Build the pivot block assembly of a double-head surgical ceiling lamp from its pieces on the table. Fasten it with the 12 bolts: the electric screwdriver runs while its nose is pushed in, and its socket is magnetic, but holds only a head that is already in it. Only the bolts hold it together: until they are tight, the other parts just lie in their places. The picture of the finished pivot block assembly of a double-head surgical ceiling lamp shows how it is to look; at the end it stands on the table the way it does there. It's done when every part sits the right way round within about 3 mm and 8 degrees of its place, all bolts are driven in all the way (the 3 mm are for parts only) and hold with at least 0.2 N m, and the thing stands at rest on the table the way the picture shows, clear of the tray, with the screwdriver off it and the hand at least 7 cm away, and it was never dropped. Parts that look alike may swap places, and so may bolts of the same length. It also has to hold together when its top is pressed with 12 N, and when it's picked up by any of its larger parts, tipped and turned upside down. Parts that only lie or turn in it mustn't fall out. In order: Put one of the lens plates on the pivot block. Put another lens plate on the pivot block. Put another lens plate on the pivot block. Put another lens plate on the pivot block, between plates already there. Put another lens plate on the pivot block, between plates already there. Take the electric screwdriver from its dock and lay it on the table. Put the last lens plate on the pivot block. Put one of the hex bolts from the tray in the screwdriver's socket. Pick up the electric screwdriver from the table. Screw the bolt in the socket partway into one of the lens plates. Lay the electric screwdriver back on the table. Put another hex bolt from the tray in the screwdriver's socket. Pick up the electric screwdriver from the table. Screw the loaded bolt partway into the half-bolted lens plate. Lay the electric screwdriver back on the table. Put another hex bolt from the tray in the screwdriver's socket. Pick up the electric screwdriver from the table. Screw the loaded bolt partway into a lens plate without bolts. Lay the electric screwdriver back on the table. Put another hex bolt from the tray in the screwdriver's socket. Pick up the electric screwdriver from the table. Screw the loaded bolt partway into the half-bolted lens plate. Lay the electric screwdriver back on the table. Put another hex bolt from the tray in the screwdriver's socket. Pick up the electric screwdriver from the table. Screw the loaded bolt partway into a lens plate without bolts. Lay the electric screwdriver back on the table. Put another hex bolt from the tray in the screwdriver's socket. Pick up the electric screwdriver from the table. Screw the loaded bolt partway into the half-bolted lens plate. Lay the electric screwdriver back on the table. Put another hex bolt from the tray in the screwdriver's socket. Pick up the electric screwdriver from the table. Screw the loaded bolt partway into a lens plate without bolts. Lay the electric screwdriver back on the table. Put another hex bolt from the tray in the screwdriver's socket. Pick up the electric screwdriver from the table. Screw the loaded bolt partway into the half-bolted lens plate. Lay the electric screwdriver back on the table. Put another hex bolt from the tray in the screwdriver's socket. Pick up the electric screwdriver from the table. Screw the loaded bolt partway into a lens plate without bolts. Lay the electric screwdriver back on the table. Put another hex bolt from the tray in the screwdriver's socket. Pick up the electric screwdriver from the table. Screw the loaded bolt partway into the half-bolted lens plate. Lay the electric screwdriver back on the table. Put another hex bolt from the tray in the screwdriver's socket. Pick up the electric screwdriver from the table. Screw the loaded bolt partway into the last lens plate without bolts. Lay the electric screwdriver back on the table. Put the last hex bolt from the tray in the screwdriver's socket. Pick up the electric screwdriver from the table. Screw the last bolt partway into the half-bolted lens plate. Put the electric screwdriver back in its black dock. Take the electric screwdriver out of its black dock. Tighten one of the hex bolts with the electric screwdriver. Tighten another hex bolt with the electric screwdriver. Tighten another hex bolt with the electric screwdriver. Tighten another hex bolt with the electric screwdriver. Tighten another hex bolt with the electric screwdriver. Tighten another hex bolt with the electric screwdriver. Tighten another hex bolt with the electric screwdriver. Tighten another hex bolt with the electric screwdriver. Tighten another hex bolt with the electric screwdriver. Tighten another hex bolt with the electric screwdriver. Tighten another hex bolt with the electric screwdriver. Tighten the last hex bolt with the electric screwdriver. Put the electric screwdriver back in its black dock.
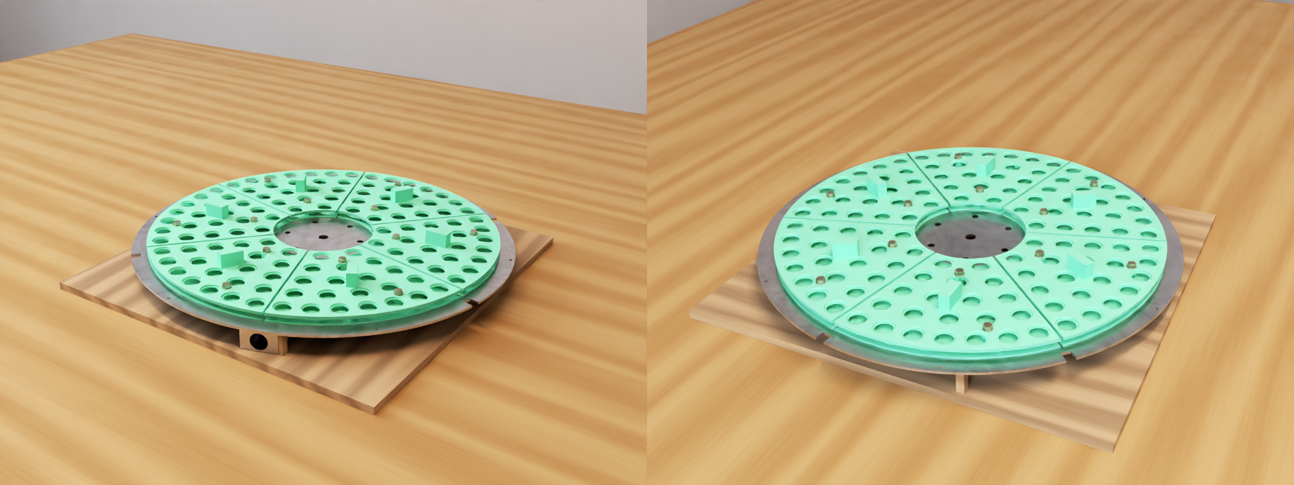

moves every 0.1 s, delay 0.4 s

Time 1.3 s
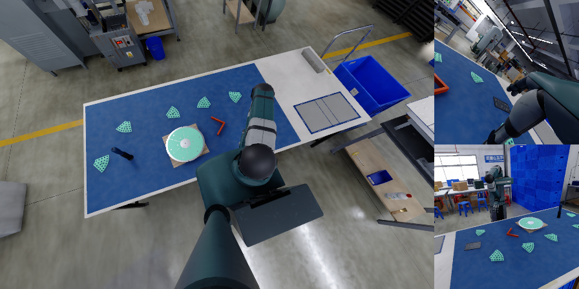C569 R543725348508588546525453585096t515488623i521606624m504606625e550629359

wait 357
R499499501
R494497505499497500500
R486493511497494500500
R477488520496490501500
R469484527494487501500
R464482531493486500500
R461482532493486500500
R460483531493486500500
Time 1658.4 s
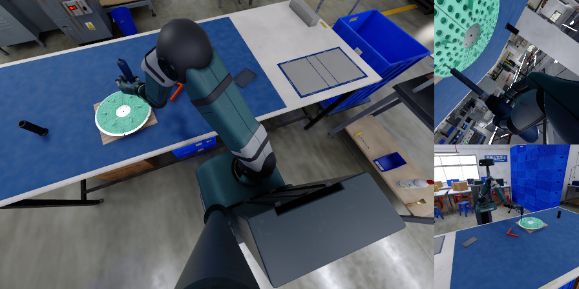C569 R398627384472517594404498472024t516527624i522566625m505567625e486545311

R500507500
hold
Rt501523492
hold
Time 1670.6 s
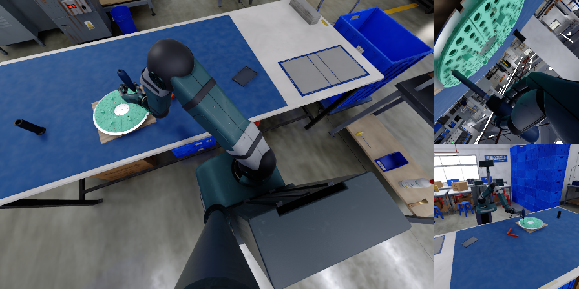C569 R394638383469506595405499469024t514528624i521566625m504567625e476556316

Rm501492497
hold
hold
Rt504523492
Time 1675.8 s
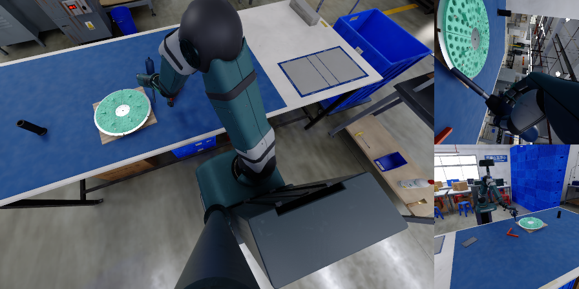C569 R423633389490559580402482501024t515528624i522566625m505567625e497537309

R533507505480517504500
R534507504481518504500
R534508503482518504500t501522493
R536509502483519504500
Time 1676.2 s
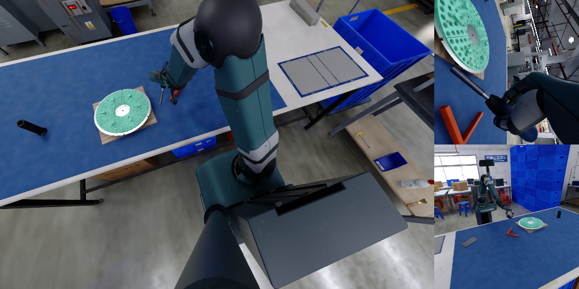C569 R436637390500581559406480528024t515528624i522566625m505567625e504534308

R538510500485519504500
R540511499486519504500t502522493
R540512498487519503500i499486495
R535515498488517503500
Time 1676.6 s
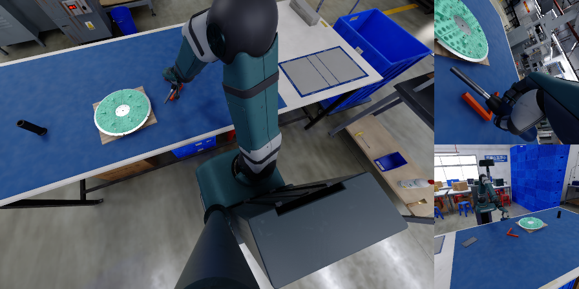C569 R450642390507594534418486556024t515528624i522566625m505567625e508533308

R529519499491514502500i499486496
R520523500494509501500
R513526500497505500500
R507523500499502500500
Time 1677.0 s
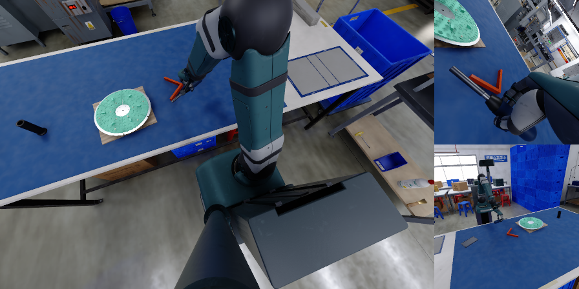C569 R466647387507599512438495578024t514527624i522566625m505567625e513532308

R503517501t503522493
R501508501
R501502500t503521493
hold
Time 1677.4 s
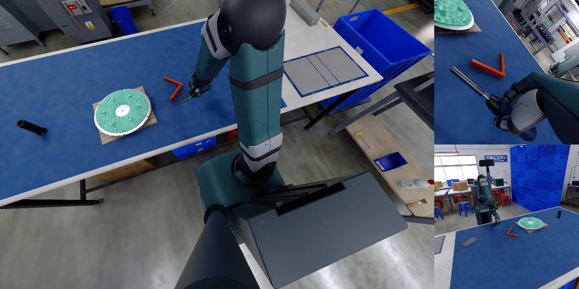C569 R473658386506600503447500585024t514527624i522566625m505567625e512534313

R501499500
Rm500493497
hold
hold
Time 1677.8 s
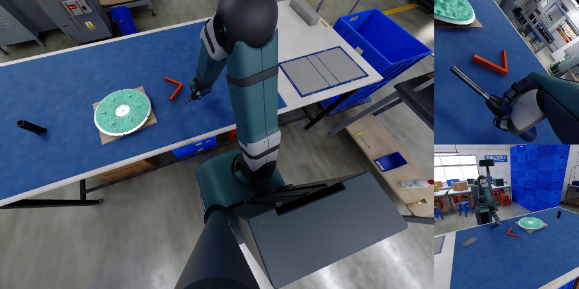C569 R473661387506600503448500585024t515527624i522566625m505567625e511536317

hold
Rt503522493
hold
R500503500500501500500
R500508500499502501500
R501512500499503502500
